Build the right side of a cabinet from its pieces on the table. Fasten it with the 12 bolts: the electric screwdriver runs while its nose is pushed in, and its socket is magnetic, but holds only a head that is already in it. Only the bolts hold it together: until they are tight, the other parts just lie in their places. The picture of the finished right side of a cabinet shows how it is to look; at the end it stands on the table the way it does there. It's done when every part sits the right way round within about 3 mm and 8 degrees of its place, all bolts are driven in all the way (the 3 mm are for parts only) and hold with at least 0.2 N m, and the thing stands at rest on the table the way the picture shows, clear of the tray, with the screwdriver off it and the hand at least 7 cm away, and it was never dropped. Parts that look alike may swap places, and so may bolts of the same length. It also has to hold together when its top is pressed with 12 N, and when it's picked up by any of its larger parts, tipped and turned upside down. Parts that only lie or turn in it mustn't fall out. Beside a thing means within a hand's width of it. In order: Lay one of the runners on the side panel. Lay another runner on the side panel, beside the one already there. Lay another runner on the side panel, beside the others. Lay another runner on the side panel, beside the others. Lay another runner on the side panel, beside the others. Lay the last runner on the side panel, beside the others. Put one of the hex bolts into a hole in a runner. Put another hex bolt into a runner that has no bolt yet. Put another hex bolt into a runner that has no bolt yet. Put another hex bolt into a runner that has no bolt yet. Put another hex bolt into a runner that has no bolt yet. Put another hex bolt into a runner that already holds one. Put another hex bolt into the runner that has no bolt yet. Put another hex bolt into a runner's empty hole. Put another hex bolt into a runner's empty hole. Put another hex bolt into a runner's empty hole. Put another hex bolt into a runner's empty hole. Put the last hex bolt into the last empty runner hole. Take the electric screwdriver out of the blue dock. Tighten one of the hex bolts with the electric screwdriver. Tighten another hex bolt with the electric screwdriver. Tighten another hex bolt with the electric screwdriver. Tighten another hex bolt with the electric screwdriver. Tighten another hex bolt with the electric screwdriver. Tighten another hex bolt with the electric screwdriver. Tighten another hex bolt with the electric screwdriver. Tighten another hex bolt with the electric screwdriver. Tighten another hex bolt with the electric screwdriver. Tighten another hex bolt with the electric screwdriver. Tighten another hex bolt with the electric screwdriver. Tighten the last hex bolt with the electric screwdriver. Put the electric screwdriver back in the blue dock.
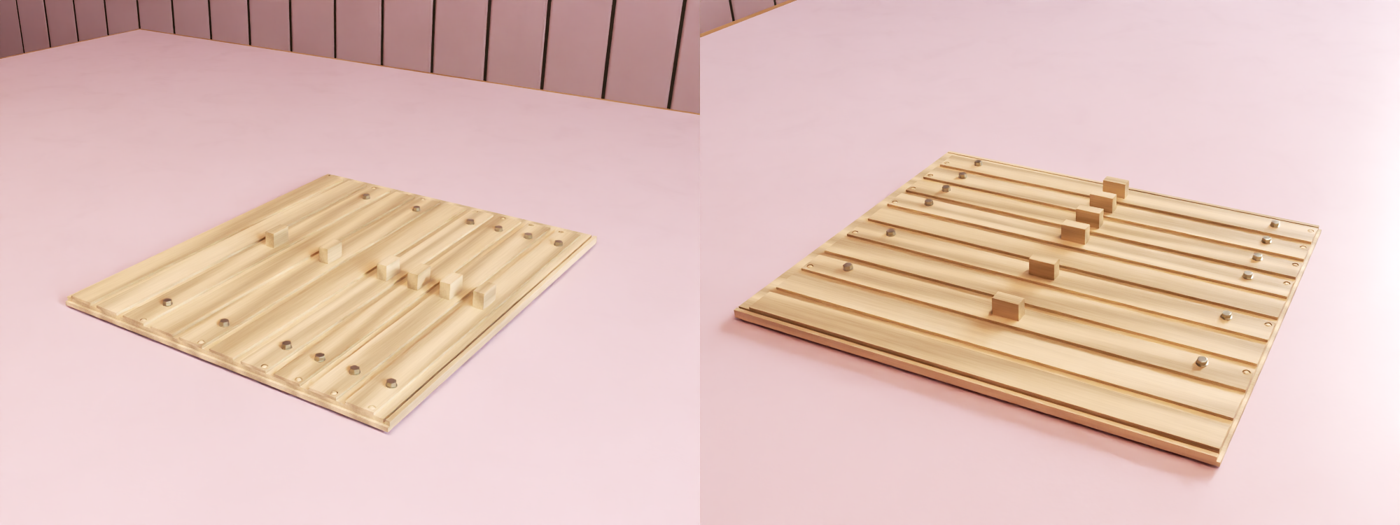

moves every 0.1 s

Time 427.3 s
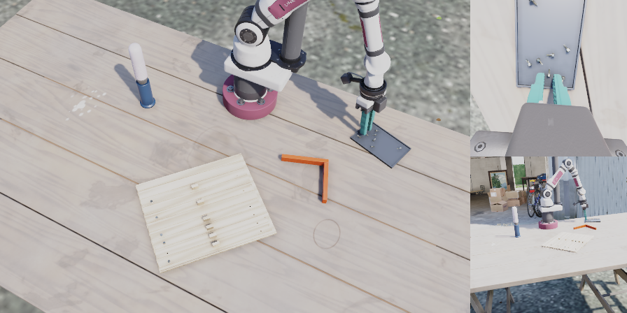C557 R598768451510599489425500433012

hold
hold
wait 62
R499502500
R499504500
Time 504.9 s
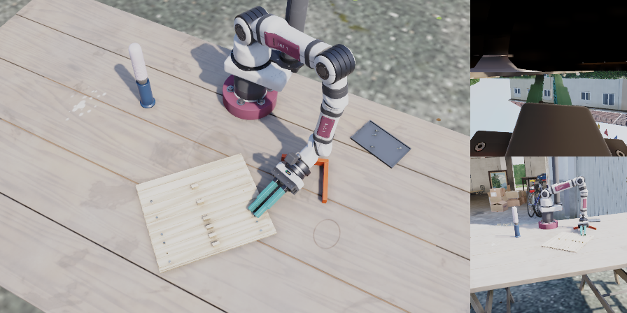C557 R514767383429531436563487424014

hold
hold
hold
hold
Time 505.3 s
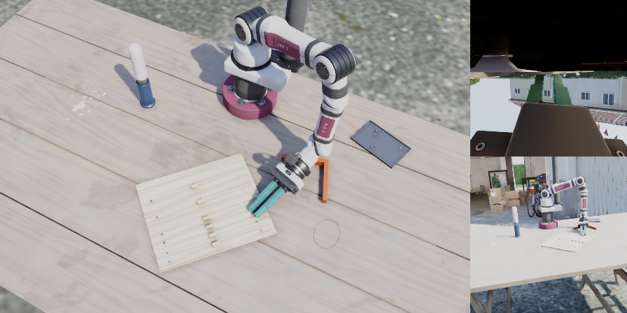C557 R514767383429531436563487424014

hold
hold
hold
hold
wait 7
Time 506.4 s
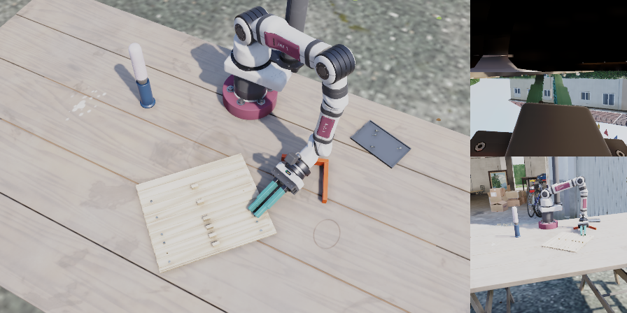C557 R514767383429531436563487424014

hold
hold
hold
hold
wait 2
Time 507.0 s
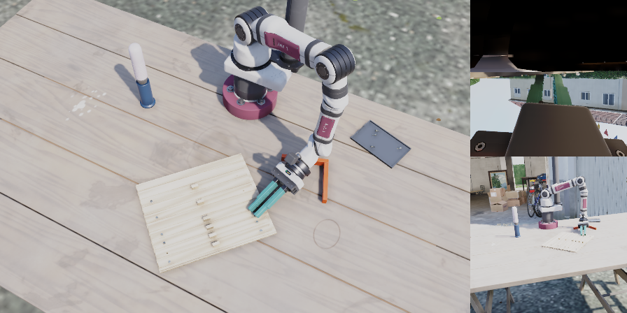C557 R514767383429531436563487424014

R500500499
R500494499
R500487500500501499500
R506483501498501494500
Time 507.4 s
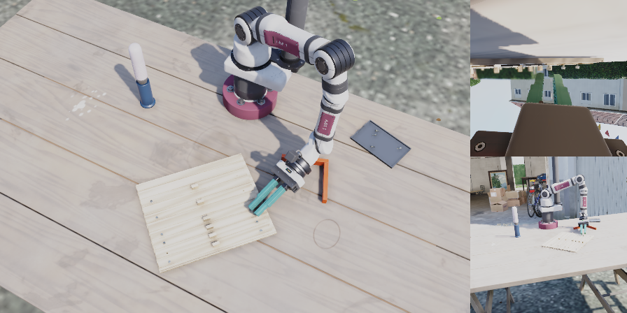C557 R514764383430533437562485423014

R514481501494502487500
R523485501491505481500
R530490503490507476500
R534495505490508473500
